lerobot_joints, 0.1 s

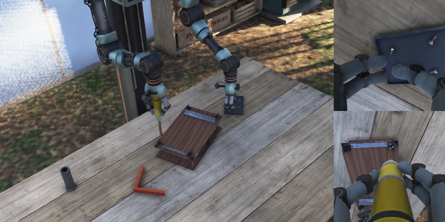R joints 10 4 100 5 -109 160, 464 -256 1023, 0 1 -100, -93 -36 0, 24, tips 0 -20 145, 12 20 146, -12 21 147. L joints 9 -3 56 3 -56 -64, 461 190 789, 16 -9 -98, -45 88 -15, 6, tips 0 12 129, 12 -11 131, -12 -11 130. Torso joints 943. Base. Camera 1488 -938 2012, -63 45 -63, 63 77 -8
{"right_j1.pos": 9.8, "right_j2.pos": 4.0, "right_j3.pos": 99.5, "right_j4.pos": 4.9, "right_j5.pos": -109.3, "right_j6.pos": 159.9, "right_grip.pos": 19, "right_thumb_x.pos": 0.0, "right_thumb_y.pos": -20.2, "right_thumb_z.pos": 144.6, "right_index_x.pos": 11.5, "right_index_y.pos": 19.5, "right_index_z.pos": 146.0, "right_middle_x.pos": -11.5, "right_middle_y.pos": 21.4, "right_middle_z.pos": 146.5, "left_j1.pos": 8.7, "left_j2.pos": -2.9, "left_j3.pos": 56.4, "left_j4.pos": 2.8, "left_j5.pos": -55.7, "left_j6.pos": -63.6, "left_grip.pos": 5, "left_thumb_x.pos": 0.0, "left_thumb_y.pos": 12.0, "left_thumb_z.pos": 129.3, "left_index_x.pos": 11.5, "left_index_y.pos": -10.8, "left_index_z.pos": 130.7, "left_middle_x.pos": -11.5, "left_middle_y.pos": -11.3, "left_middle_z.pos": 130.4, "t1.pos": 942.6, "forward.pos": 0.0, "left.pos": 0.0, "turn_left.pos": 0.0}

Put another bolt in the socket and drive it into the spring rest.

{"right_j1.pos": 9.9, "right_j2.pos": 4.0, "right_j3.pos": 99.6, "right_j4.pos": 4.9, "right_j5.pos": -109.5, "right_j6.pos": 159.9, "right_grip.pos": 7, "right_thumb_x.pos": 0.0, "right_thumb_y.pos": 3.9, "right_thumb_z.pos": 133.5, "right_index_x.pos": 11.5, "right_index_y.pos": 0.8, "right_index_z.pos": 138.9, "right_middle_x.pos": -11.5, "right_middle_y.pos": 0.2, "right_middle_z.pos": 138.5, "left_j1.pos": 8.6, "left_j2.pos": -2.9, "left_j3.pos": 56.4, "left_j4.pos": 2.9, "left_j5.pos": -55.7, "left_j6.pos": -63.6, "left_grip.pos": 5, "left_thumb_x.pos": 0.0, "left_thumb_y.pos": 12.5, "left_thumb_z.pos": 129.4, "left_index_x.pos": 11.5, "left_index_y.pos": -11.0, "left_index_z.pos": 130.6, "left_middle_x.pos": -11.5, "left_middle_y.pos": -11.4, "left_middle_z.pos": 130.3, "t1.pos": 942.7, "forward.pos": 0.0, "left.pos": 0.0, "turn_left.pos": 0.0}
